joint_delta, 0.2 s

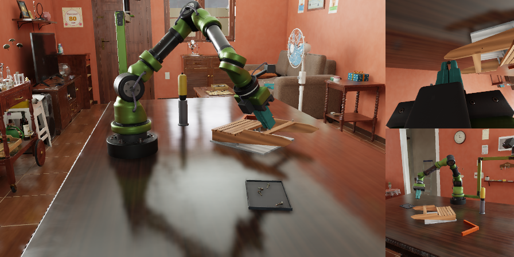R joints -15 44 -74 114 -68 -89 -99, 405 -193 129, 55 22 -81, -47 88 -8, 6. Camera 73 -1130 382, 11 96 -27, 99 -12 -2

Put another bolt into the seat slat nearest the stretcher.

R364503443497426546587494
